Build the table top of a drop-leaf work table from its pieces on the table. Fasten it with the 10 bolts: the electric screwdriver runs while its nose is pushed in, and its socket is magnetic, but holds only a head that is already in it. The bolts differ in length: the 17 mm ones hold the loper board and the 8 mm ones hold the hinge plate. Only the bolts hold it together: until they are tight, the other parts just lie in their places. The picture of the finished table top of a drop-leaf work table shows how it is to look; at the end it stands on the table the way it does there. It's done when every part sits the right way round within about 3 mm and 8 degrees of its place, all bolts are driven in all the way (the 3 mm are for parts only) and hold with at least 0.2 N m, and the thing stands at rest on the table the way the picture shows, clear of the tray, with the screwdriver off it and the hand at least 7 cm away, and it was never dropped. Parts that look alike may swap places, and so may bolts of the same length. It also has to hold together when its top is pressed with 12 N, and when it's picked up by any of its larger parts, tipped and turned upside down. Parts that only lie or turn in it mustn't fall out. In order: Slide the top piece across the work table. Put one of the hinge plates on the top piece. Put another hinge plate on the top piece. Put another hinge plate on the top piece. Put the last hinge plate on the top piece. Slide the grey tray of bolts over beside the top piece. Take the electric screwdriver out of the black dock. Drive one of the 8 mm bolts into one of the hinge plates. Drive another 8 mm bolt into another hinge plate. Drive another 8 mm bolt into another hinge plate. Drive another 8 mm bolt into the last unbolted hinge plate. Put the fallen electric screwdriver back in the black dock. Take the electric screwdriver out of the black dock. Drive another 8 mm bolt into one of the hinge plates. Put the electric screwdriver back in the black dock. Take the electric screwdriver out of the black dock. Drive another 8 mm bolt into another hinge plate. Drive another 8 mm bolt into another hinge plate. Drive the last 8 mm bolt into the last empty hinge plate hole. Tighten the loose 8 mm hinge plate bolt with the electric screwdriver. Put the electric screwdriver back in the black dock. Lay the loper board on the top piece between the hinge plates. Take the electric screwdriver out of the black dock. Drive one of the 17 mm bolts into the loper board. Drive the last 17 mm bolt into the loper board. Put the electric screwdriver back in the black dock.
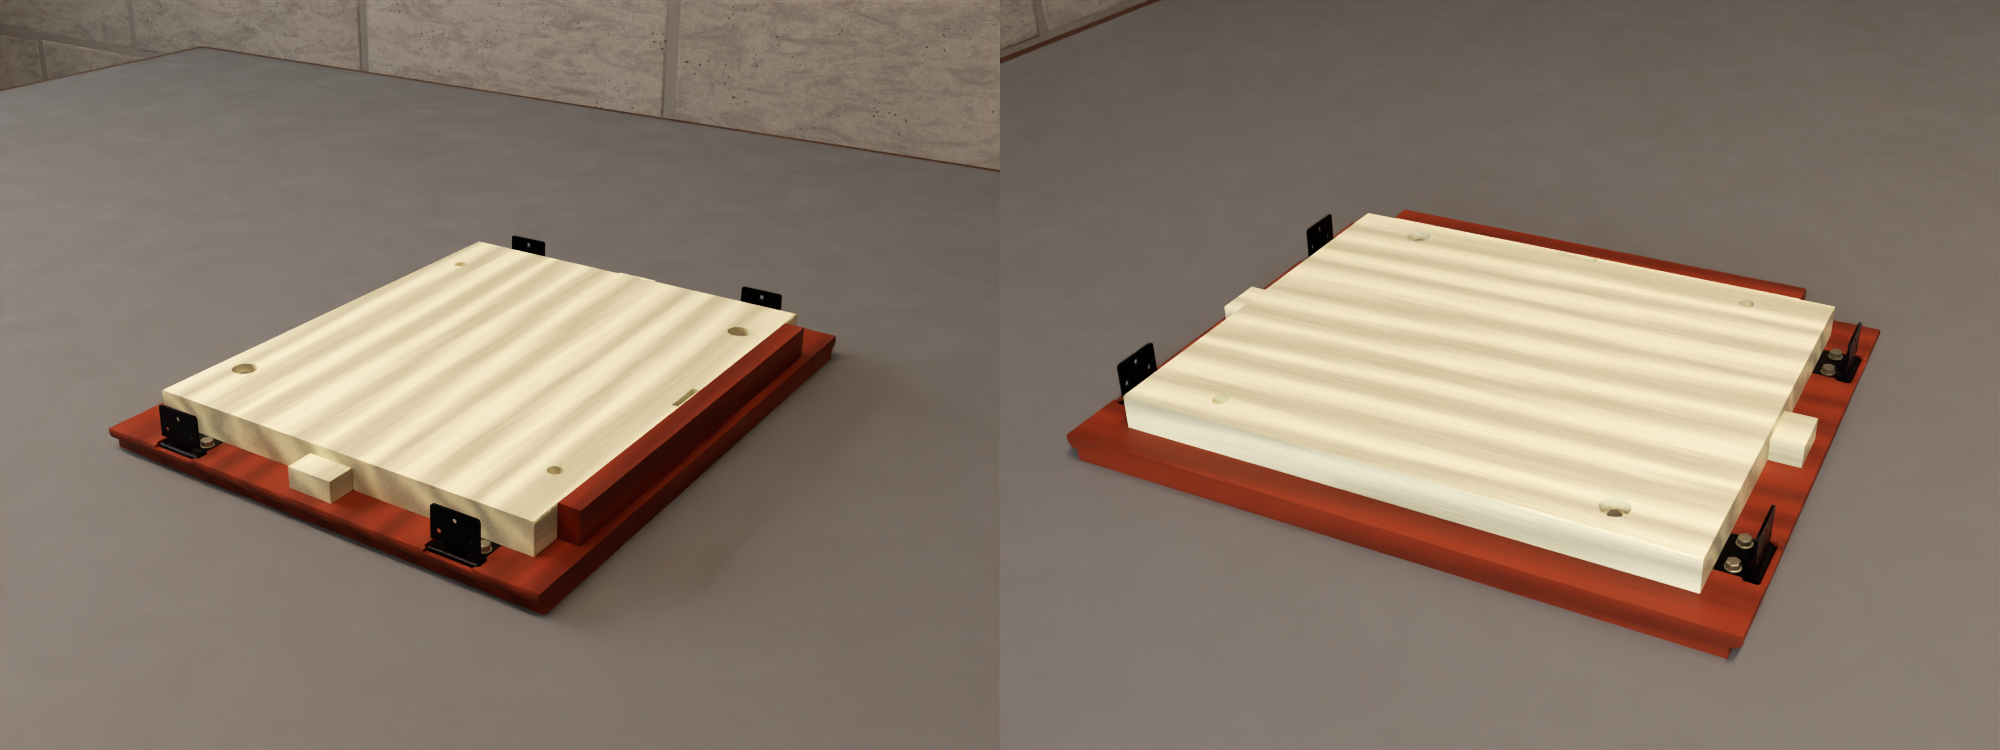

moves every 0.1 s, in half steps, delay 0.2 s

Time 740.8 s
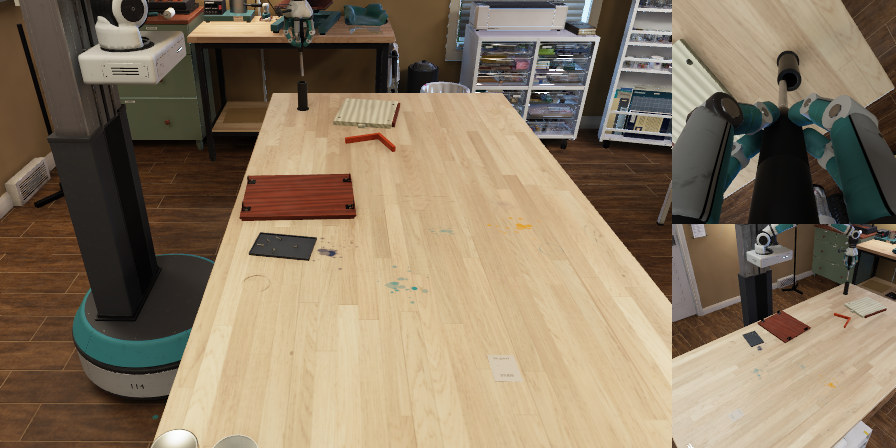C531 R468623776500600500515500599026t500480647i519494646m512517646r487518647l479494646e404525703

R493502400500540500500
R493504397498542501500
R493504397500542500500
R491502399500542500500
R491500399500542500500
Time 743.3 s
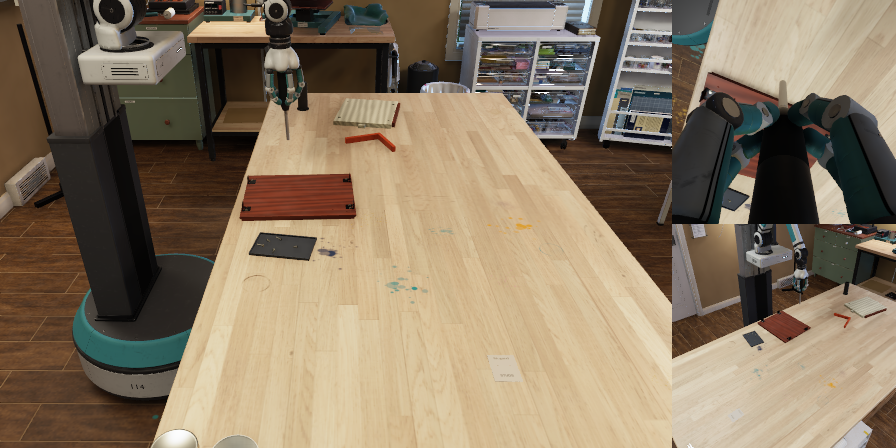C531 R462633641503600501587498451026t500480647i518494646m512517646r487518647l479493646e396491643

R494504396500540500500t499528482
R494504396500540500500t499528482
R494502396500542500500l536512472
R496502398498542501500i465511472
R496504398498540501500
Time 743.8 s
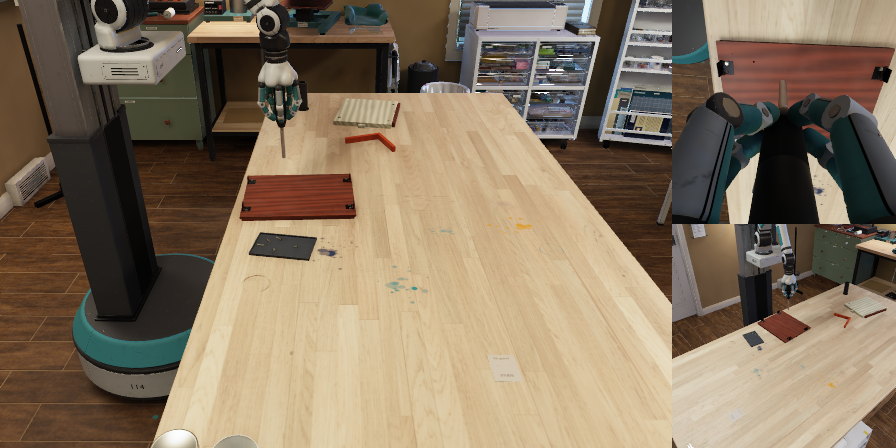C531 R462635616503600501564499423026t500480647i518494646m512517646r487518647l479493646e398494631

R496504398499540498500t499527482
R496502398499542498500t499527482
R496502398500542500500t499527482
R496504398500540500500t499527482
R493506397500540500500t499527482
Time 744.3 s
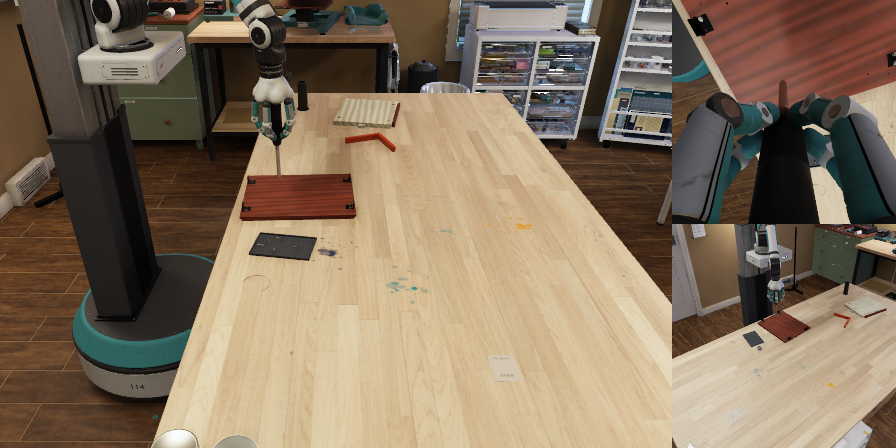C531 R461637585503600501526500403026t500480647i518494646m512517646r487518647l479494646e400498618

R494506399500540500500t499527482
R493504400500540500500t499527482
R494504399500540500500t499527482
R494504399499542498500t499527482m475472471
R495504400500542500500t499527482
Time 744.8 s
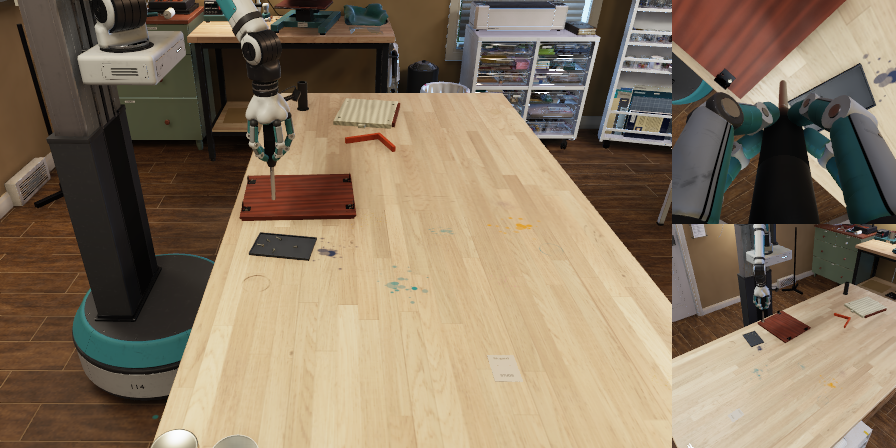C531 R460639557503600501488501401026t500480647i518494646m512517646r487518647l479494646e401506604

R494506402500538500500t499527482
R495516409499532498500t499527482
R495526425499524498500t499527482
R496532453500514500500t499527482
R497530479t499527482r525469470
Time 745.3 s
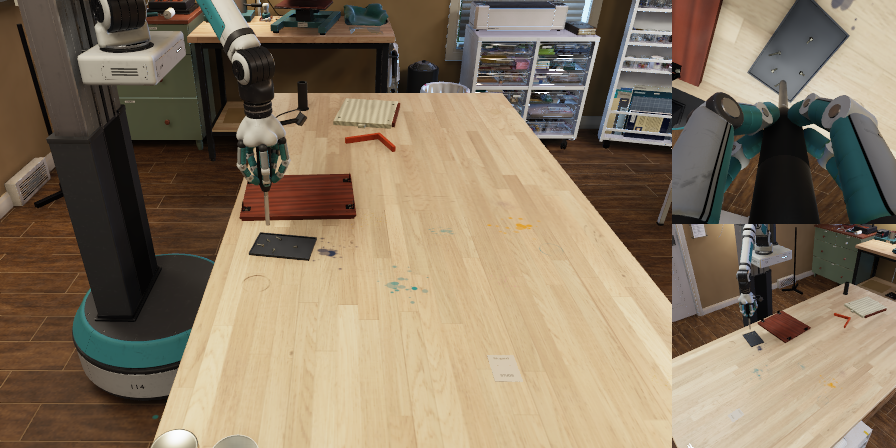C531 R459642530503600501453502412026t500480647i518494646m512517646r487518647l479494646e402519590

R499520496t499527482
R498510501t499527482
R498504501t499527482i465511473
R498498501t499527482
Rt499527483
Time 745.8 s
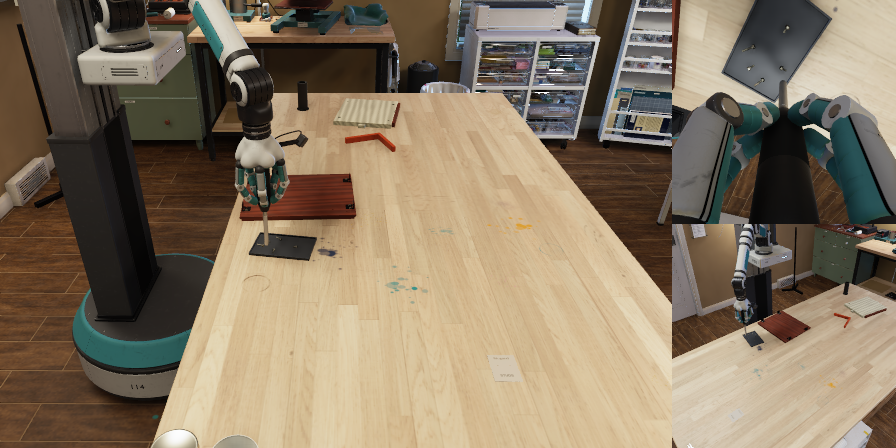C531 R458650523503600501447503415026t500480647i518494646m512517646r487518647l479494646e403527585

Rt499527483
Rt499527483
Rt499527483
Rt499527483
Rt499527482i465512473
Rt499527482
Rt499527483
Rt499527483
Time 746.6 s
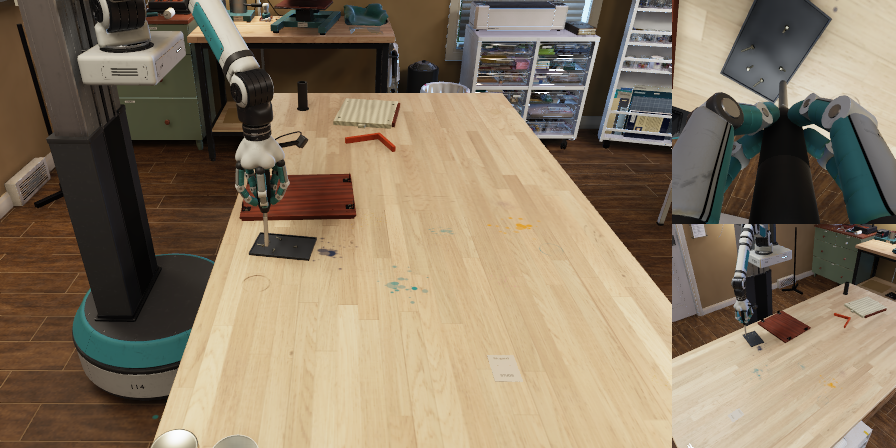C531 R459650522503600501448502415026t500480647i518494646m512517646r487518647l479494646e403527585

Rt499527483
Rt499527483
Rt499527483
Rt499527483
Rt499527483
Rt499527483
Rt499527483l536512471
Rt499527482
Rt499527482
Rt499527483
Rt499527483
Rt499527482
Rt499527482
Rt499527482
Rt499527483
Rt499527483i466511473
R505500506t499527483
R513506512t499527482r526469470
R516512512t499527482
R512514508t499527483l536513471
R505510506t499527483
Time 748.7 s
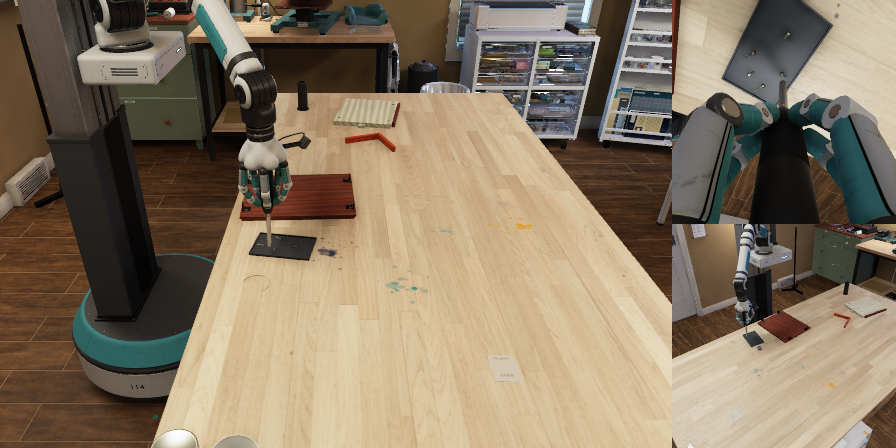C531 R460651523503600501447502415026t500480647i518494646m512517646r487518647l479494646e404528585

R501504504t499527483
R500502503t499527483
R498502501t499527483
Rt499527483
R497500503t499527483
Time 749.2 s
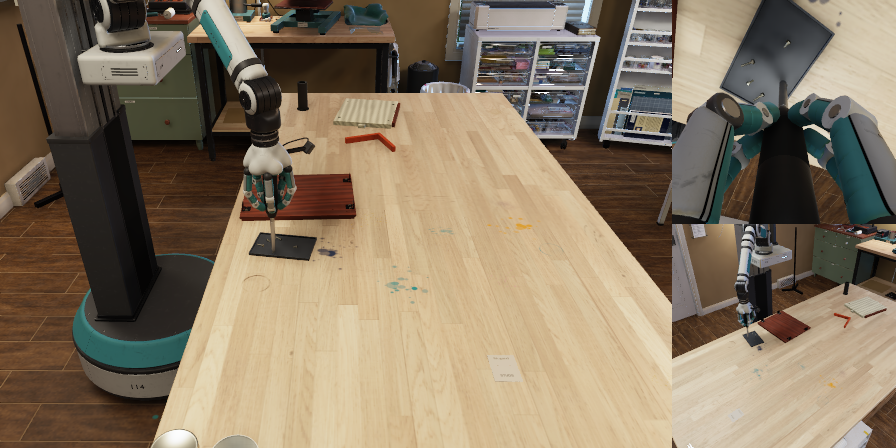C531 R462655524503600501448502415026t500480647i518494646m512517646r487518647l479494646e406531585

R501500504499484498500t499527483
R508500509500462500500t499527483
R513500512500448500500t499526483i466511474
R513498512500444500500t499526483m475471470
R512498514500444500500t499526483
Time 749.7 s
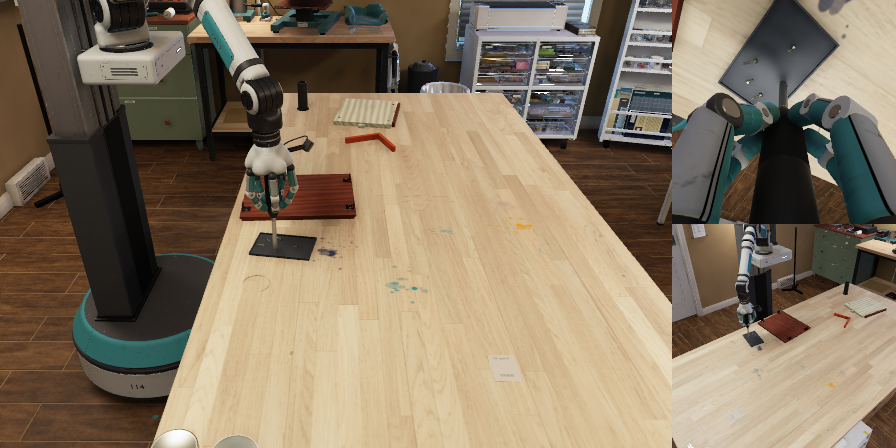C531 R463655525503600501464502407026t500481647i518494646m512517646r487518647l479494646e407531585

R512498514500444500500t499526483
R512498514500444497500t499526483
R513498512500446497500t499526483
R513498512500446500500t499526483
R513498512500444500500t499526483
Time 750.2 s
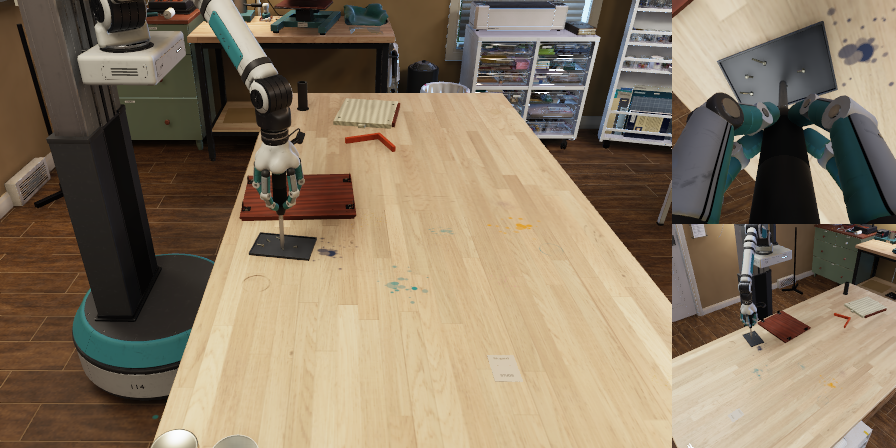C531 R467655528502600503516502401026t500480647i518494646m512517646r487518647l479494646e409532586

R513498512500444500500t499526483
R511498512500444500500t499526483
R511498512502446499500t499526483
R513498512502446499500t499526483
R515498511500444500500t499526483
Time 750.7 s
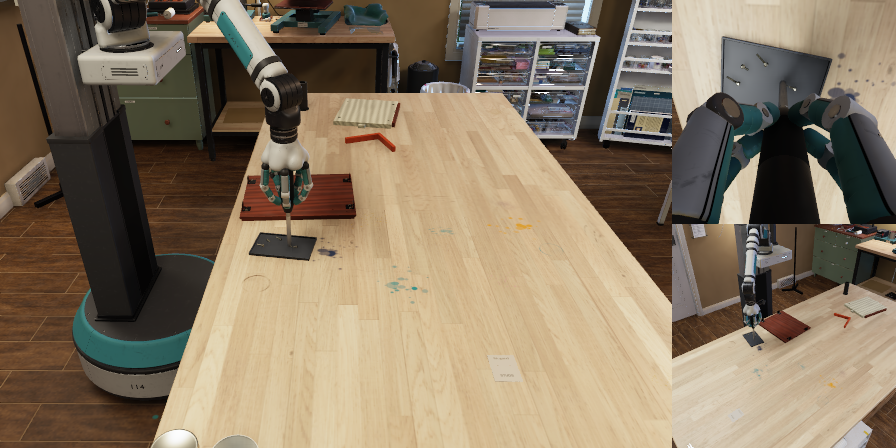C531 R471655531500600503560502420026t500480647i518494646m512517646r487518647l479494646e411534588

R512498511500444500500t499526483
R512498511500446500500t499526483
R513498512500446497500t499526483
R513498512500446497500t499526483
R512498511500448500500t499526483
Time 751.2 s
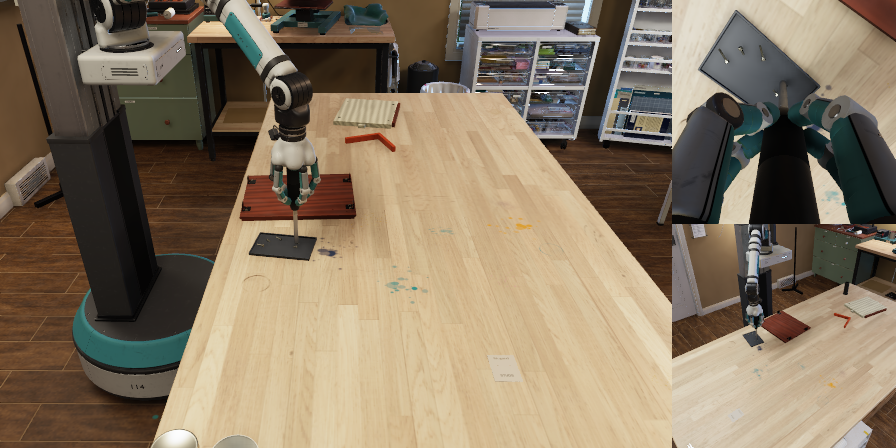C531 R475655534498600503594503465026t500480647i518494646m512517646r487518647l479494646e413536589

R512498511500458500500t499526483
R512498511500472500500t499526483
R513498512500486500500t499526483
R515500511t498526483
R512500511t498526483
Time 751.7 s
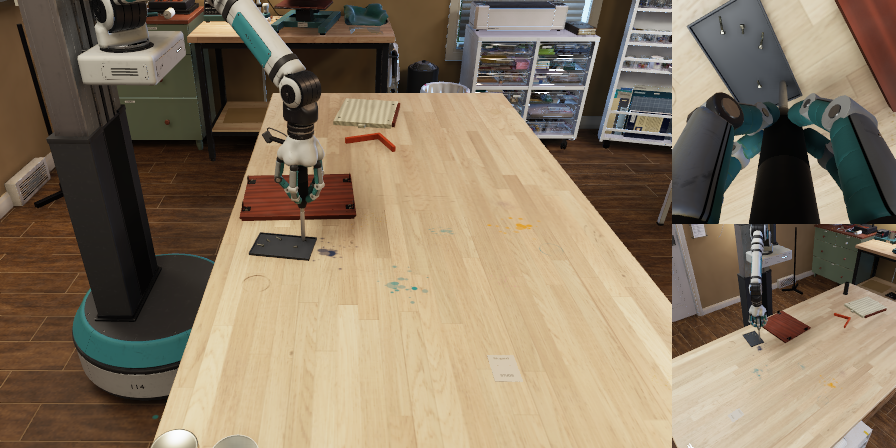C531 R479655536497600503600503503026t500480647i518494646m512517646r487518647l479494646e415537591

R508500512t498526483
R505498512500494497500t498526484
R502498506502484499500t498526484
R500498503500476500500t498526483
R498498501500472500500t498526483
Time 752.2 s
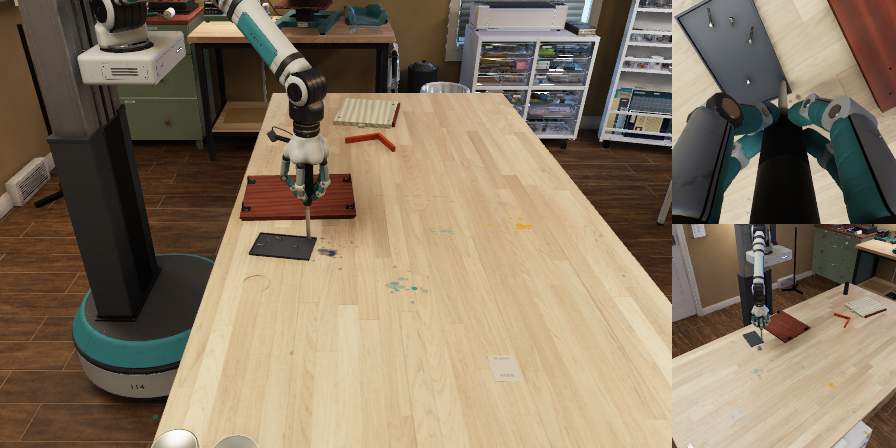C531 R482655539497600502600503507026t500480647i518494646m512517646r486518647l479493646e417537592

R498498501502478499500t498526483r527470469
R497496500502490499500t498526484r527470470
R498494501t498526484
Rt498526484
R498492501t498526484
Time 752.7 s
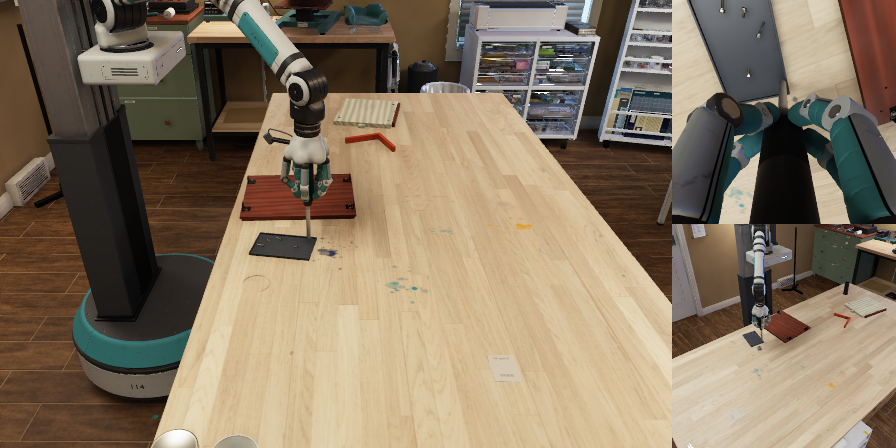C531 R482655538496600502597503524026t500480647i518494646m512517646r487518647l479494646e417538592

Rt498526484
R498492501t498526484
R498490501t498526484
Rt498526484
Rt498526484
